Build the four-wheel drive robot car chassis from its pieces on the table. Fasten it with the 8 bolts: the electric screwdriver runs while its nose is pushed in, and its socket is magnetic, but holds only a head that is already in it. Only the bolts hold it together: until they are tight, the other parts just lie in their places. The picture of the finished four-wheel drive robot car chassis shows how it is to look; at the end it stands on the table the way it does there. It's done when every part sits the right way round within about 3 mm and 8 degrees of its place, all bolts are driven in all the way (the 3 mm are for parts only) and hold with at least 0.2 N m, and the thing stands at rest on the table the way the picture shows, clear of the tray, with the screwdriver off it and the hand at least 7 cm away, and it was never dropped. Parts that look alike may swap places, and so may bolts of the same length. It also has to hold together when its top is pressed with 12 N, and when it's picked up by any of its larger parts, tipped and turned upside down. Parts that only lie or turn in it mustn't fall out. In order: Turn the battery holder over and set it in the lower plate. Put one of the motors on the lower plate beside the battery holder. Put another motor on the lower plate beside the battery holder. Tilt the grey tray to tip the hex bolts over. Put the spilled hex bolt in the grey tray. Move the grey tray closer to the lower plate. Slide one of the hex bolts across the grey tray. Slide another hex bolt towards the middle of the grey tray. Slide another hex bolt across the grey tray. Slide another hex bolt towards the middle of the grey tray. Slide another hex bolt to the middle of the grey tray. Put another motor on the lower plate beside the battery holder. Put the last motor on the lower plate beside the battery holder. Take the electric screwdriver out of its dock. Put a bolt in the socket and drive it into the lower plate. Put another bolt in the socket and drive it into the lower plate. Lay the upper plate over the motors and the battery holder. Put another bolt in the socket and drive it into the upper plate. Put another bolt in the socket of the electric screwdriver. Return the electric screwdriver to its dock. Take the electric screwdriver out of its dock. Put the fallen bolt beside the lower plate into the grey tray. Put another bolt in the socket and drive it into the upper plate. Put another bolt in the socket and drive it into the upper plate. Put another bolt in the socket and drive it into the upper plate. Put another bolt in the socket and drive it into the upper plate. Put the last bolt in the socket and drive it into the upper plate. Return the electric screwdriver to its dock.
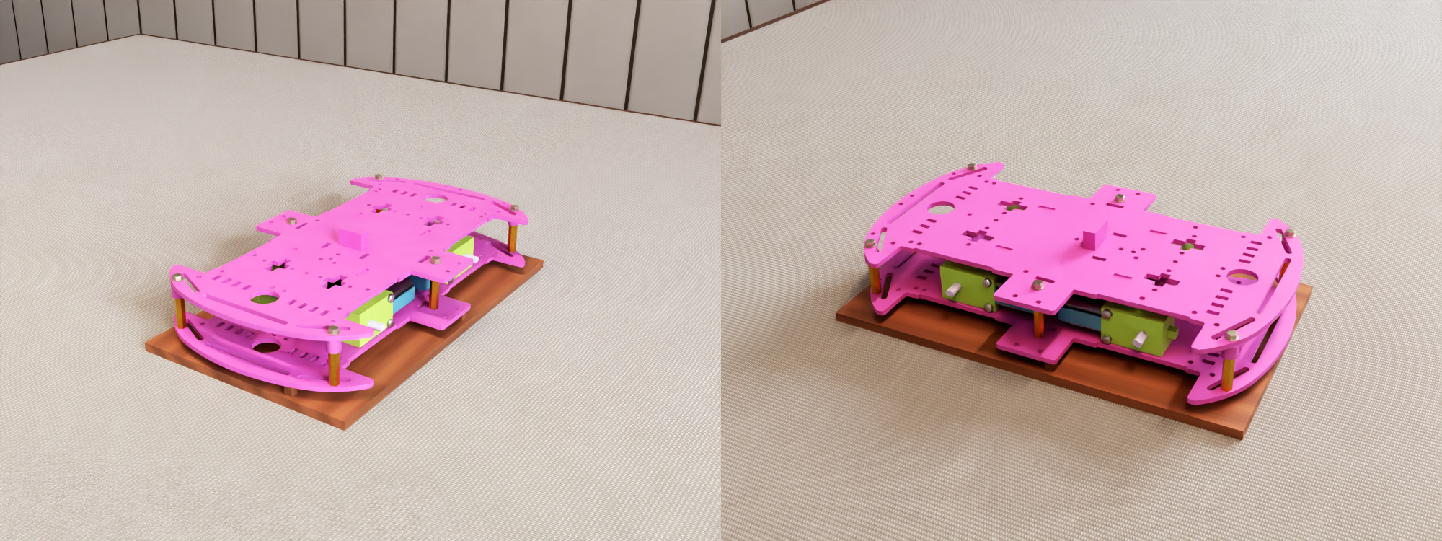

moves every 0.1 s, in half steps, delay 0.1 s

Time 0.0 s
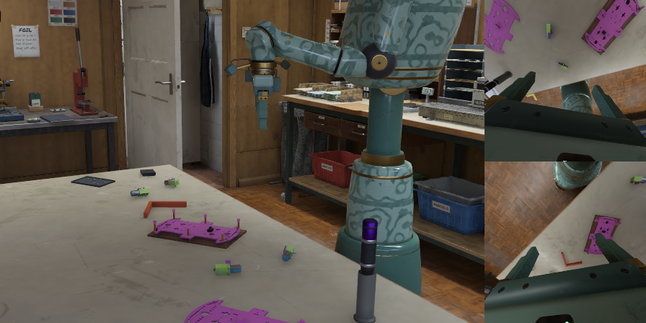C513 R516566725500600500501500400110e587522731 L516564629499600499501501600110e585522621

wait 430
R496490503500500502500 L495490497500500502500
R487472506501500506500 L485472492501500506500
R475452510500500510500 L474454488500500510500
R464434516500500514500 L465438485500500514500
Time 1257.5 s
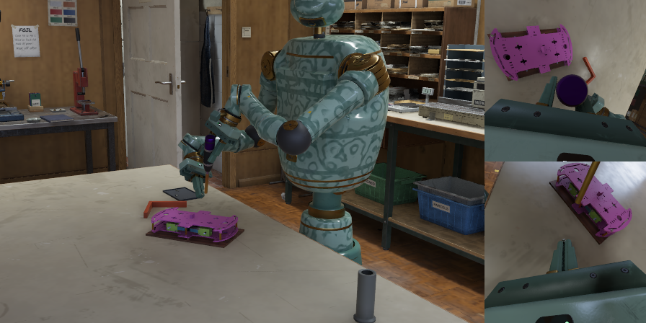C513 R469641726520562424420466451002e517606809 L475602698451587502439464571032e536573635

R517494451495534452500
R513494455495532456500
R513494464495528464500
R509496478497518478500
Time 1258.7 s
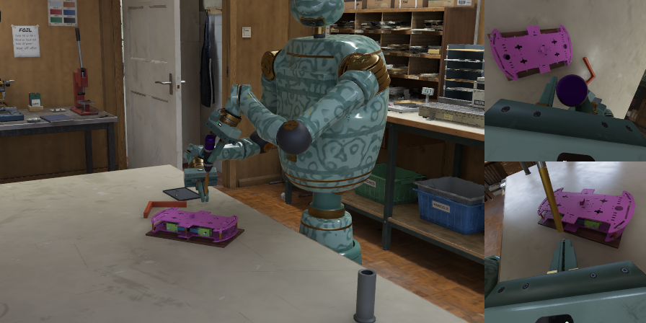C513 R473640715519551416403499477002e521609803 L475602698451587502439464571032e536573635

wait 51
L500502502
L501508504
L499512506
L499512504
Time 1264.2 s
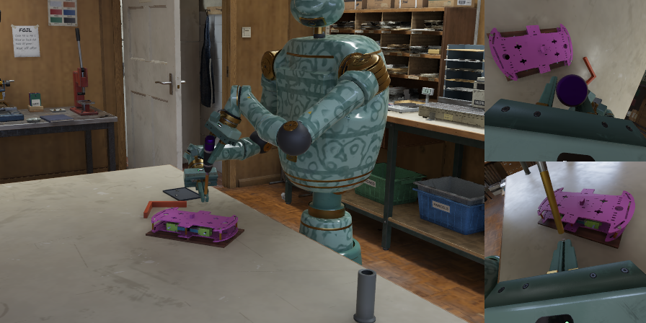C513 R473640715519551416403499477002e521609803 L475603698452587502439464571032e537575635

L501508504
L503504504
L501502504
L500502502
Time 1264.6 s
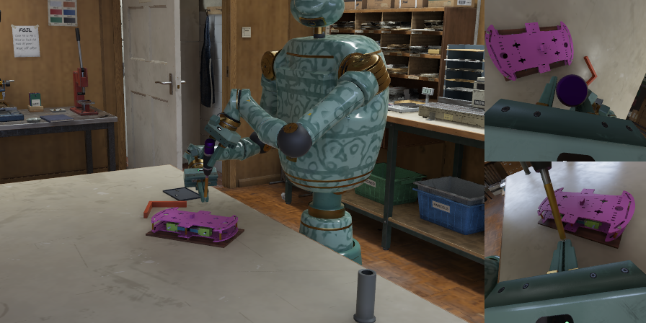C513 R473640715519551416403499477002e521609803 L475606699451587502439464571032e537576636

hold
L500500498
L500500500
L502500500
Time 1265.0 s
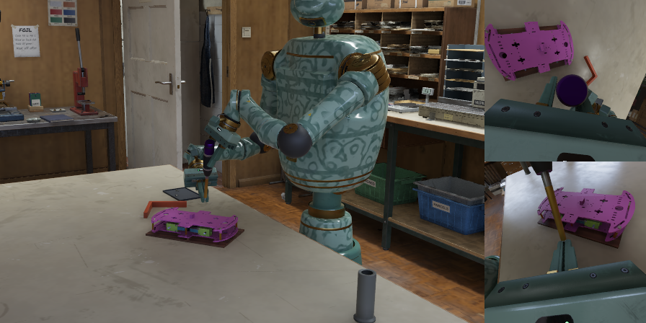C513 R473640715519551416403499477002e521609803 L475606699452588502439464571032e537576636

L504500501
L504498501
L503498504
L501498504
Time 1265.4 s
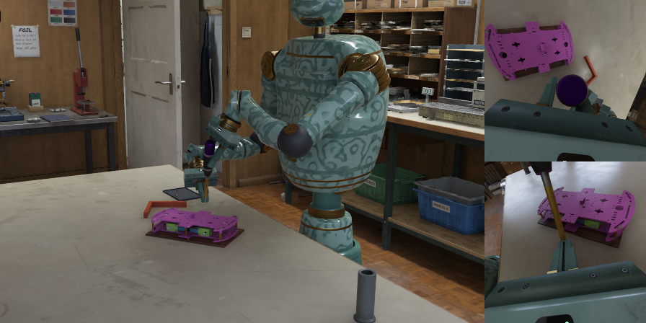C513 R473640715519551416403499477002e521609803 L475606699451587502439464571032e537576636

L499500504
L498500502
L498502500
L500504500
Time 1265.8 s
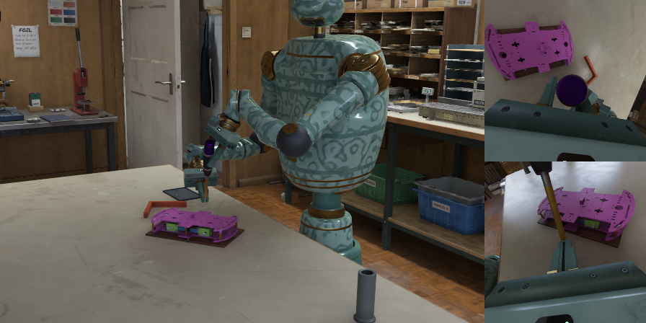C513 R473640715519551416403499477002e521609803 L475606700452587502439465571032e537576637

L502506502
L501506504
R502494498 L501508504
L501508504
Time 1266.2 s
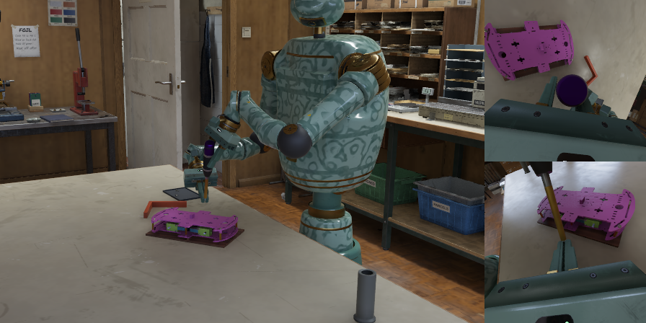C513 R473641716519551416403499477002e521609803 L475607700452587502439465571032e537576637

L501506504
L501506504
hold
hold
